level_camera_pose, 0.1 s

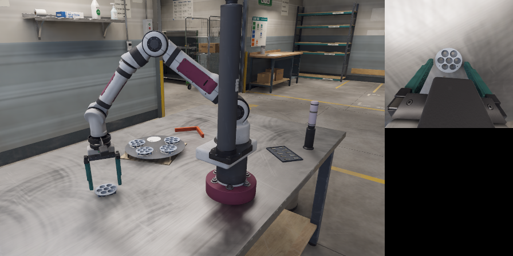R -295 475 802, 0 100 0, 94 0 34, 80. Camera 510, 0 33 94, 100 1 0
R426619451500600500594500534080

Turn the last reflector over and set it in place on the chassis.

hold
